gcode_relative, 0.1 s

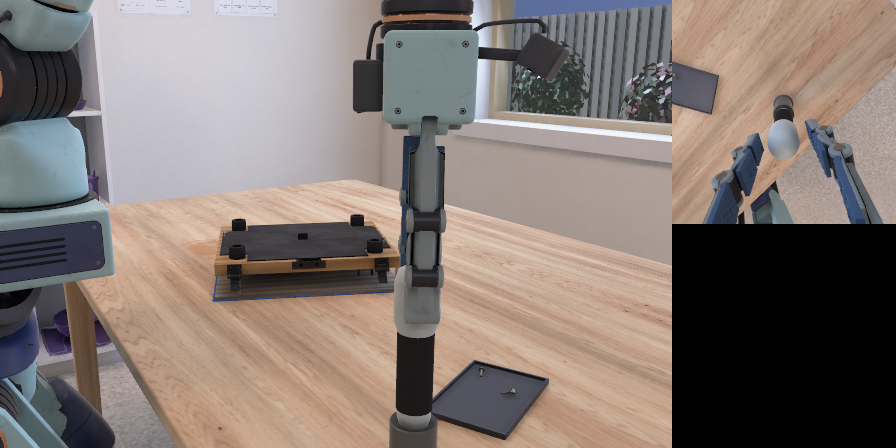R 252 -482 214, -1 0 -100, -54 -84 0, 56. Base. Camera -43 -867 375, 48 84 -24, 87 -50 -1

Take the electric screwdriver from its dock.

G91 G1 X0.1 Y0.1 Z-2.4
